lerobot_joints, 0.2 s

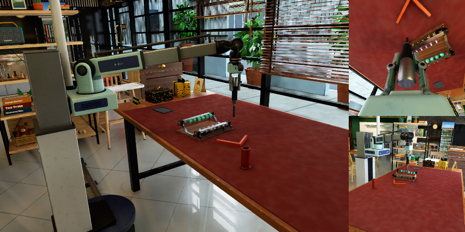R joints 32 97 168 167 0 -96 -100, 718 -423 279, 1 -1 -100, -92 39 -1, 29. Torso joints 685. Base. Camera -264 -1492 593, 46 83 -31, 87 -50 -4
{"j1.pos": 32.4, "j2.pos": 96.6, "j3.pos": 167.6, "j4.pos": 167.5, "j5.pos": 0.5, "j6.pos": -96.5, "j7.pos": -99.6, "grip.pos": 31, "t1.pos": 685.0, "forward.pos": 0.0, "left.pos": 0.0, "turn_left.pos": 0.0}

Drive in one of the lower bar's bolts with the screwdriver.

{"j1.pos": 27.9, "j2.pos": 95.4, "j3.pos": 168.7, "j4.pos": 168.6, "j5.pos": 0.6, "j6.pos": -95.5, "j7.pos": -95.1, "grip.pos": 0, "t1.pos": 685.1, "forward.pos": 0.0, "left.pos": 0.2, "turn_left.pos": 0.0}
